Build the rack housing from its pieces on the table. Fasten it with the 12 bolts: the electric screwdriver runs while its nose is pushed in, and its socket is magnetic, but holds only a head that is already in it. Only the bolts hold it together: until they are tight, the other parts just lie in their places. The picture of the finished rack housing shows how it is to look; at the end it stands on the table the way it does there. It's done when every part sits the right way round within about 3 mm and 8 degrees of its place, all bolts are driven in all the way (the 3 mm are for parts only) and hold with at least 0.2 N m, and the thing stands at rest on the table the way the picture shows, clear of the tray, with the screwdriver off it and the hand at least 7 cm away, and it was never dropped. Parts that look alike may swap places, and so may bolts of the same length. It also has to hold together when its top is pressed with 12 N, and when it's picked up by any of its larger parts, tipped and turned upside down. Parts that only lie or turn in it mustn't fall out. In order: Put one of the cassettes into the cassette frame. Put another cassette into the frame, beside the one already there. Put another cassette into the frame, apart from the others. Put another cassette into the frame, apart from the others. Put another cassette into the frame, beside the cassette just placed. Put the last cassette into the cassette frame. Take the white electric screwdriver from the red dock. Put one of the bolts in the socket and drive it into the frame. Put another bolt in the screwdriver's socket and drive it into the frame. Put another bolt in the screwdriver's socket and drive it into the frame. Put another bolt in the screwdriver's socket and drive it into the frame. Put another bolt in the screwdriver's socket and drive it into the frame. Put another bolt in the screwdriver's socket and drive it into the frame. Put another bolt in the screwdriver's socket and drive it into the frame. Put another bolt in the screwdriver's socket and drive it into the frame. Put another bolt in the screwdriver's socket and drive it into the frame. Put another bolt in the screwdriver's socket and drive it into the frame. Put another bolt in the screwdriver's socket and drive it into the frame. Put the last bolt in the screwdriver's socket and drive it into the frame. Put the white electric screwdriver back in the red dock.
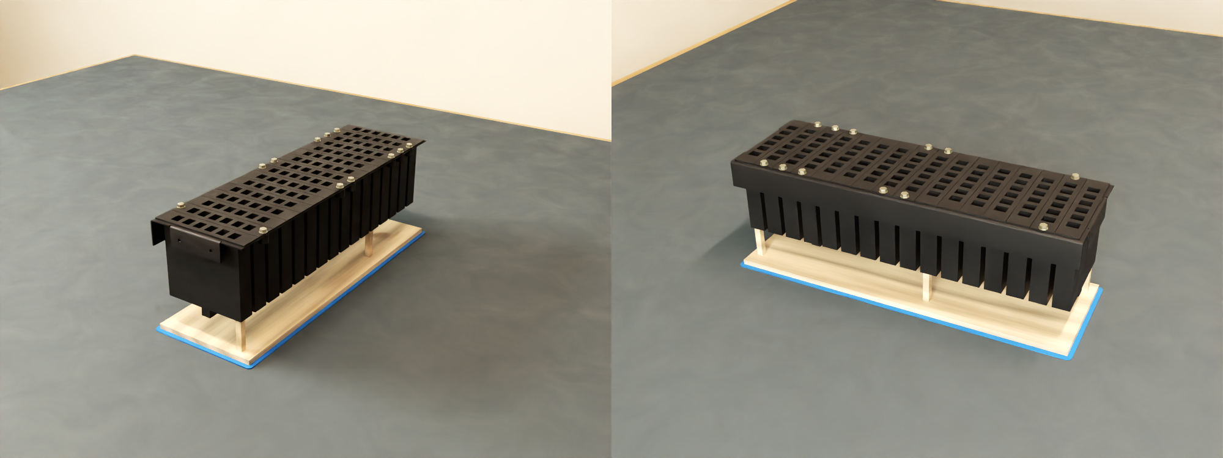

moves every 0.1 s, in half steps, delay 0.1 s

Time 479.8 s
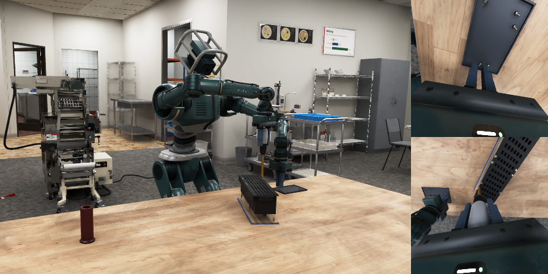C508 R563562638499600499430499429035e489499631 L591619681500600499556499417011e602546754

R500506500 L502518502
R500510500 L502514502
R500512500 L502510500
R500512500 L500508500
R498512500 L500506500
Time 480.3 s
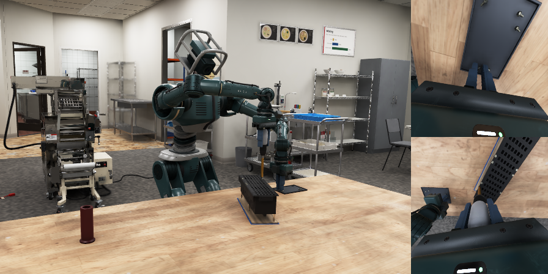C508 R563562638499600499430499429035e489499631 L592622682500600500555499416011e601547753

R498512500
hold
L500502498500500500497
hold
hold
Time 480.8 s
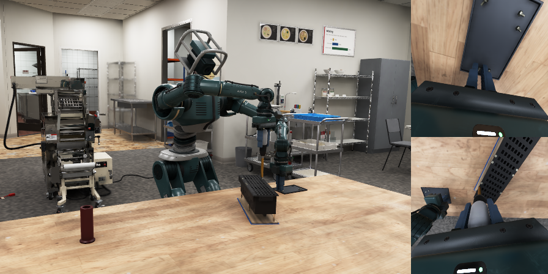C508 R563563638500600499430499429035e489500631 L592623682501600499555499416007e601548753

L500502500500500500497
hold
hold
L500502500500500502507
hold
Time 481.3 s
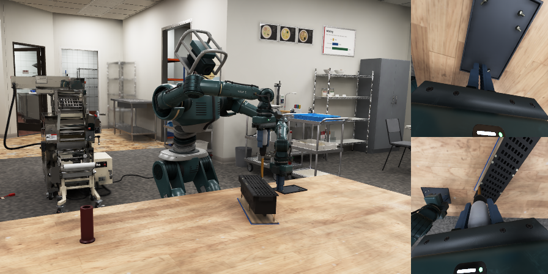C508 R563563638500600499430499429035e489500631 L592623682500600499555499416006e601548753

R500512500
hold
hold
hold
hold
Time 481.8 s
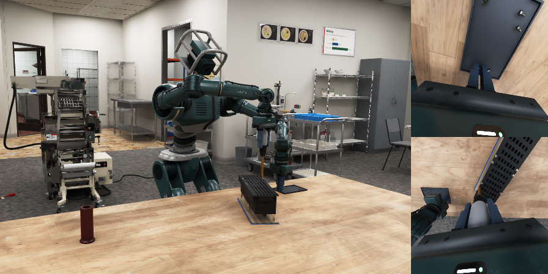C508 R563563638499600499430499429035e489500631 L592623682500600499555499416006e601548753

R500512500
hold
R498512500
hold
R500512500
